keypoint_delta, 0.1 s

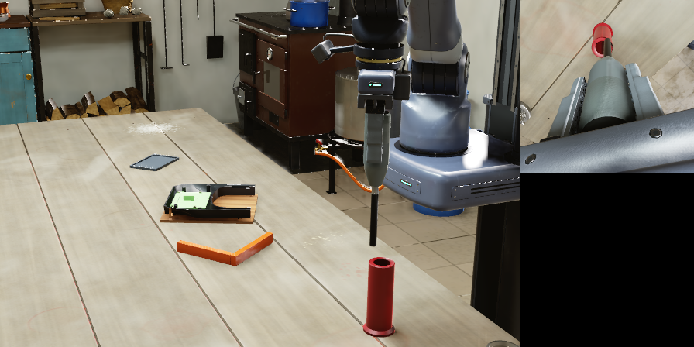R 164 322 1127, 0 100 2, 20 -2 98, 37. Base. Camera 604, 0 30 95, 100 1 0

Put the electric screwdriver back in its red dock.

R511496490503499505496501486 B500500500
